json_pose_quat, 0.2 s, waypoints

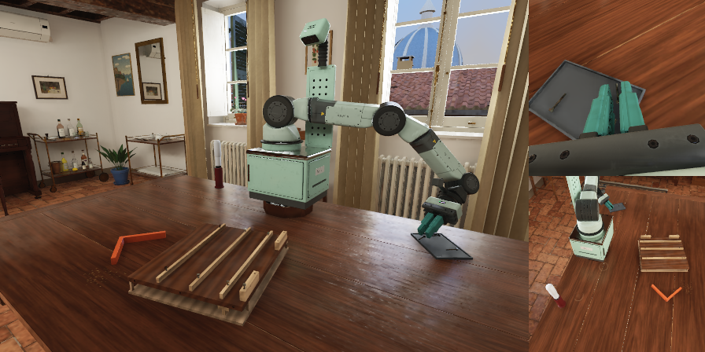R -13 479 22, 78 -33 -53, -39 -92 -1, 13. Camera 928 534 406, -80 -55 -24, -57 82 -1
{"arm": {"position": [-0.013, 0.479, 0.022], "rotation": [0.094, 0.856, -0.176, 0.476], "gripper": 0.013}}

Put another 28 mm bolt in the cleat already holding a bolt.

{"arm": {"position": [-0.013, 0.480, 0.020], "rotation": [0.093, 0.859, -0.177, 0.472]}}
